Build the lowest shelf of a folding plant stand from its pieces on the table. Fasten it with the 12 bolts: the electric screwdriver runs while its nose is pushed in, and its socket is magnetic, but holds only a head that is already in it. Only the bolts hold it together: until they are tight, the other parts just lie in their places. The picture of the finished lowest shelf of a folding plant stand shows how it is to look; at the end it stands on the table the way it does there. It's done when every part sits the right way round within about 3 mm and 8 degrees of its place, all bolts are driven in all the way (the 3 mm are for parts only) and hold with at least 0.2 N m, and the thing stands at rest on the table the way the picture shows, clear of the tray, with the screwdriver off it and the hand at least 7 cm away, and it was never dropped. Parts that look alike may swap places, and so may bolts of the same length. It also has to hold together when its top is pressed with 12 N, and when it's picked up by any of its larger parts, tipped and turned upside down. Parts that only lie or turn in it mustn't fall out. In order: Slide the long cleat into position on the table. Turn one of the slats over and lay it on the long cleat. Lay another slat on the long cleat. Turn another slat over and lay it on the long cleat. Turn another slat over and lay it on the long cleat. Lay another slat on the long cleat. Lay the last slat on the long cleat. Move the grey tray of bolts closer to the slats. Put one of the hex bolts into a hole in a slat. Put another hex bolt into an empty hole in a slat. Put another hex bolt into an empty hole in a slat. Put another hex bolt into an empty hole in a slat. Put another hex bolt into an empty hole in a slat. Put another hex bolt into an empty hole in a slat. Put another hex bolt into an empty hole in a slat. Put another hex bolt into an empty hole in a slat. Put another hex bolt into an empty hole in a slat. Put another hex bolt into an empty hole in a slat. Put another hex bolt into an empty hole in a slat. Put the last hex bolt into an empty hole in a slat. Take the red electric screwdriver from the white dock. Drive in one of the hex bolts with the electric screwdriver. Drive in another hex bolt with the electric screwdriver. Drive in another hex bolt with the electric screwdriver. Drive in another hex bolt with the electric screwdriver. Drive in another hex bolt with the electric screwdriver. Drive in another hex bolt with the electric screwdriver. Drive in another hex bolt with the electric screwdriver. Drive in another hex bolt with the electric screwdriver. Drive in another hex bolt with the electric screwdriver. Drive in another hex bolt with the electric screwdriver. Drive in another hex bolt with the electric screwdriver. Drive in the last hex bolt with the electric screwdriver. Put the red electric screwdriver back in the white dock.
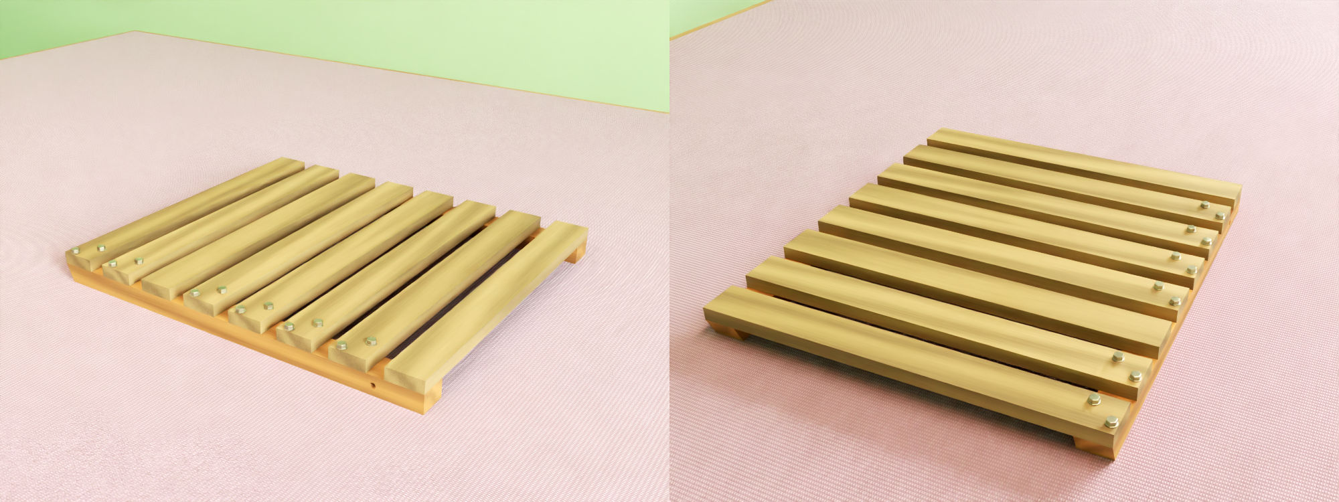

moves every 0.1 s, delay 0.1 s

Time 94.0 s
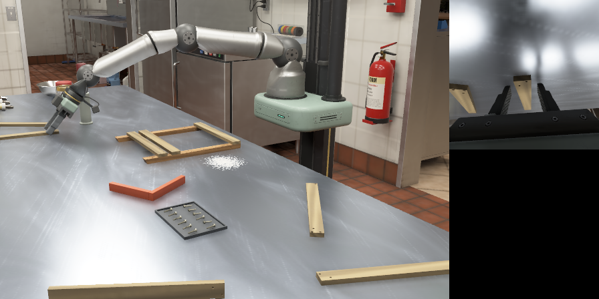C517 R351612656441575470541495409047e465537699

R500500500500500500467
hold
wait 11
R500497500
R501489501500501500500
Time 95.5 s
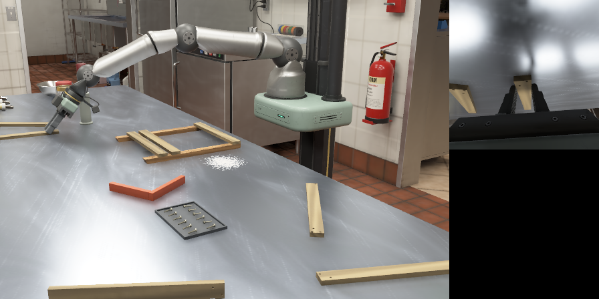C517 R351612656442575470541495409026e465537699

R502484501500504500500
R503487500500510500500
R504494500500515499500
R504496500500517500500
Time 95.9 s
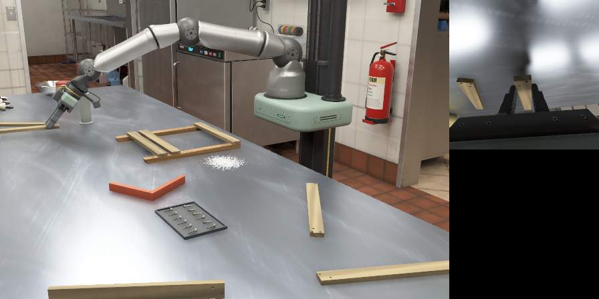C517 R352607655439575476531495405026e467531696

R505498501500518500500
R505499500500518500500
R505499500501517500500
R504499500501517500500
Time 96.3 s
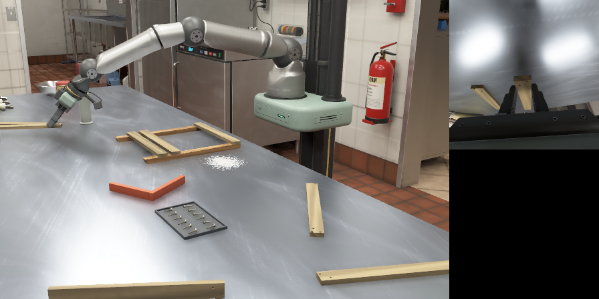C517 R353606655435576493505495400026e472530684

R504499501500517500500
R505498500500517500500
R505499500500515500500
R504500500500511500500
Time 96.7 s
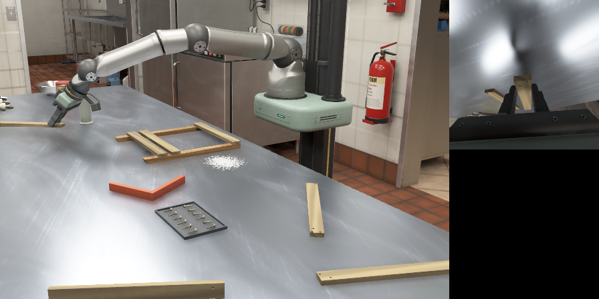C517 R354605655436576510479495402026e475535676

R502500501500508500500
hold
hold
hold
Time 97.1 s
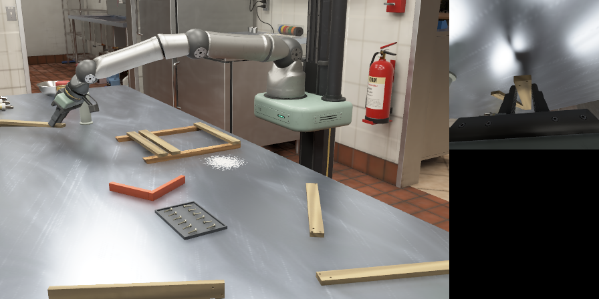C517 R355606655437576516470495405026e475539674

hold
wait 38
R501504500
R501508500
R500510500500501501500
